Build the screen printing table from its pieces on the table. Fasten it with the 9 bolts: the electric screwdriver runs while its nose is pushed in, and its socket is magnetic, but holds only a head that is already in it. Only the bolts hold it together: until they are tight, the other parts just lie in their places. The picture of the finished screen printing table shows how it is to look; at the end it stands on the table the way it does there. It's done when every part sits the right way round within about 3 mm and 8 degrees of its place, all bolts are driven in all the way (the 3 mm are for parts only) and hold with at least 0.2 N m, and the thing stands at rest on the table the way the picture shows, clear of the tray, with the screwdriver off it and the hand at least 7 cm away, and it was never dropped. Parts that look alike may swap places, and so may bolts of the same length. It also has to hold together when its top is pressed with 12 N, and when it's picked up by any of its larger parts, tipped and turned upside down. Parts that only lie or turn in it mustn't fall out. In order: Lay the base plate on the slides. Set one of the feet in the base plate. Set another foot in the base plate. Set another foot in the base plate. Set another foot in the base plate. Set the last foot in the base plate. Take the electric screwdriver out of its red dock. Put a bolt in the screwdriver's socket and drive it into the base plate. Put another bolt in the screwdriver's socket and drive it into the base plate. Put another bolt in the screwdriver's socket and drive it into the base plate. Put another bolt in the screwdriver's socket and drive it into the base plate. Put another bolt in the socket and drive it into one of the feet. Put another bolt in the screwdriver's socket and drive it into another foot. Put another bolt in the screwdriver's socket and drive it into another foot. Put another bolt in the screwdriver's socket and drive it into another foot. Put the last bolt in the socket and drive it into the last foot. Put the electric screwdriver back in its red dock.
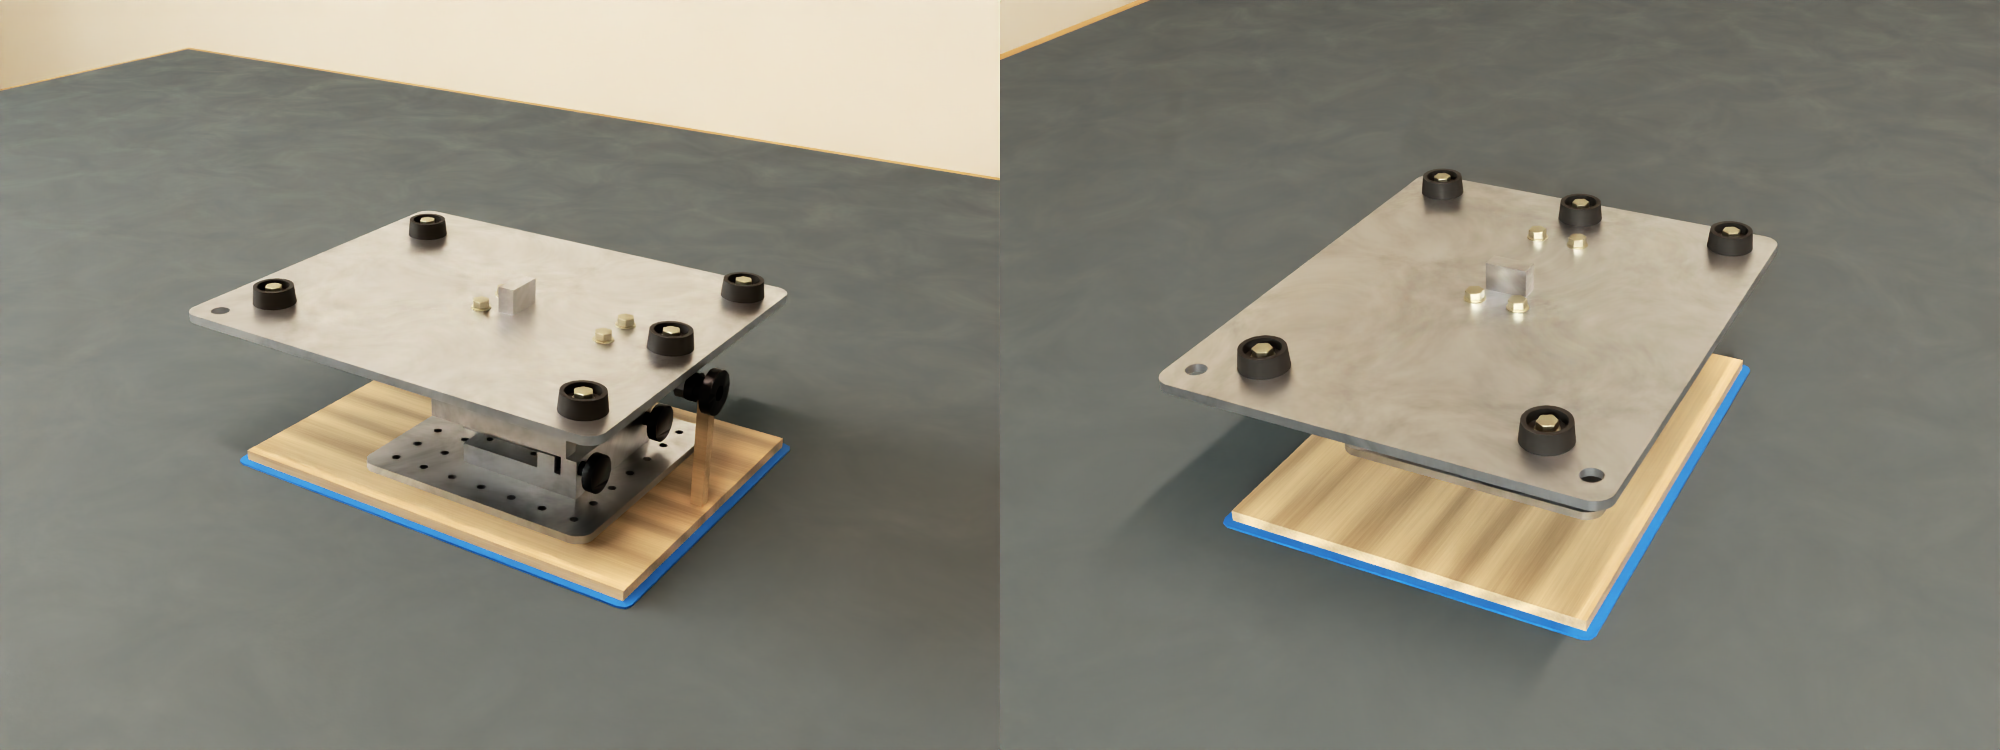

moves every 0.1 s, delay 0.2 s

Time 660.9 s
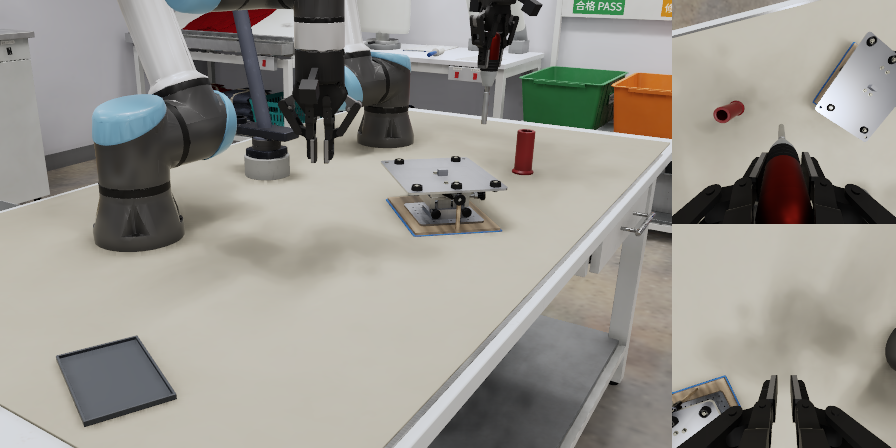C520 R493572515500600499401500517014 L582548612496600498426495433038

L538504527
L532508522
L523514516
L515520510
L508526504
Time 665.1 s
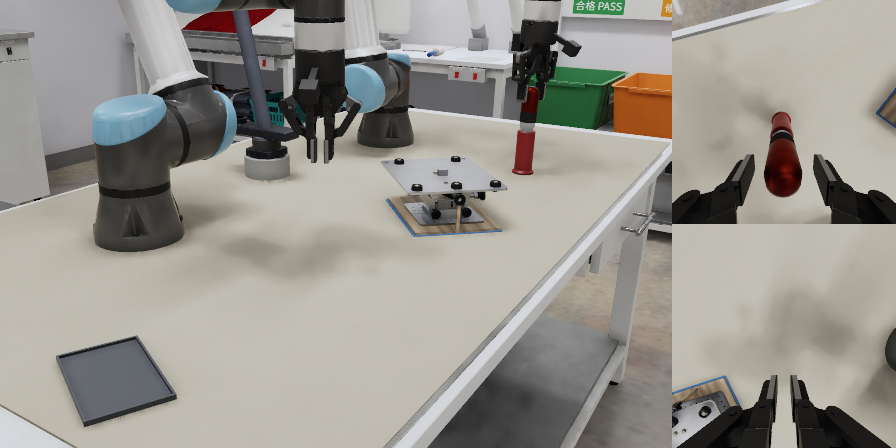C520 R493572515500600499401500517014 L605565628497600498426496433062

L501471500500500501500
L501480500
L500489500
L500495499
L500499499
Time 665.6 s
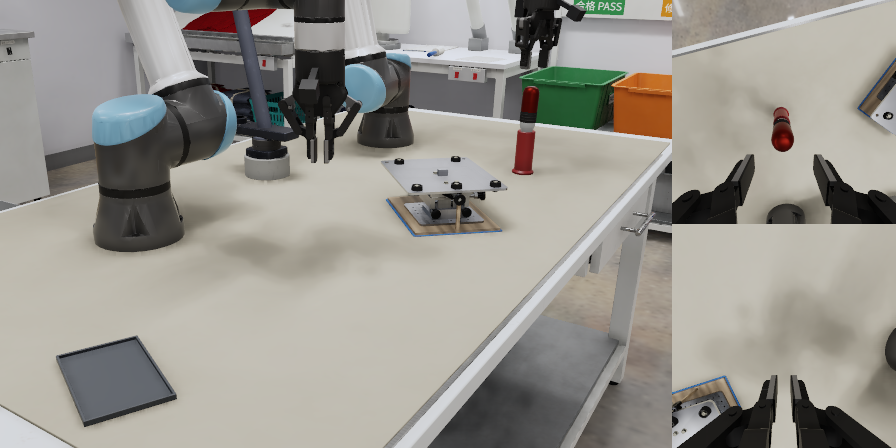C520 R493572515500600499401500517014 L606551629496600498426496433062

hold
hold
hold
hold
hold
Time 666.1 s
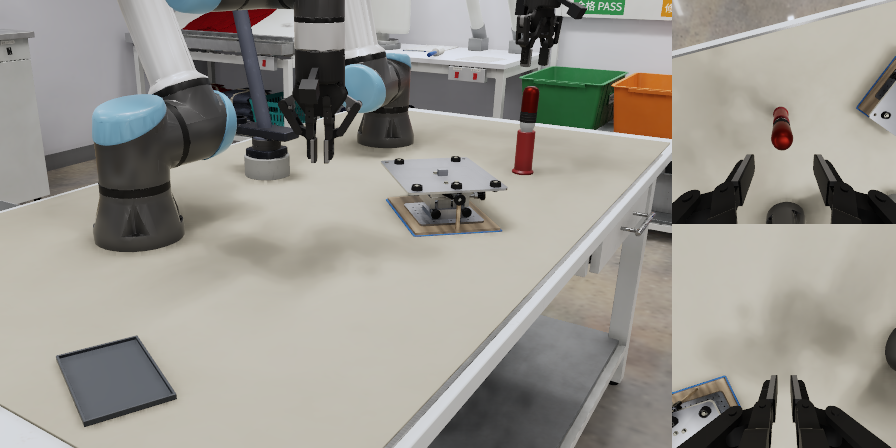C520 R493572515500600499401500517014 L606551628496600498426496433062

hold
hold
hold
hold
hold
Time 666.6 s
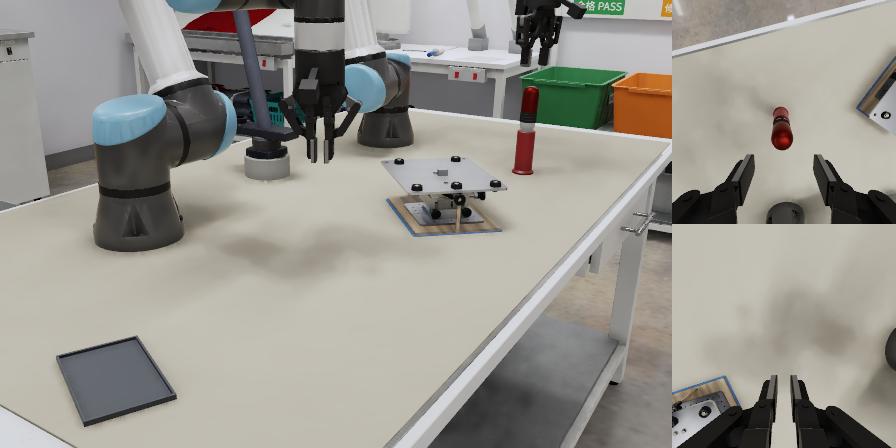C520 R493572515500600499401500517014 L606551628496600498426496433062

done
